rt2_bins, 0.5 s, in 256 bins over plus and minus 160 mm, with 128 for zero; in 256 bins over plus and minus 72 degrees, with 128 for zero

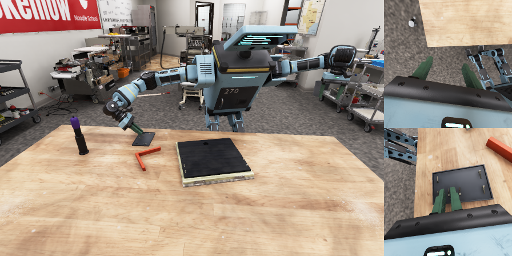R 251 -652 31, 13 69 -71, 98 -19 0, 13. L 440 371 257, 0 0 -100, -50 -86 0, 71. Base. Camera 1292 -552 594, -87 17 -47, 19 98 1

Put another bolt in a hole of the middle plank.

0 128 129 120 128 128 126 224 128 128 128 128 128 128 90 128 128 128
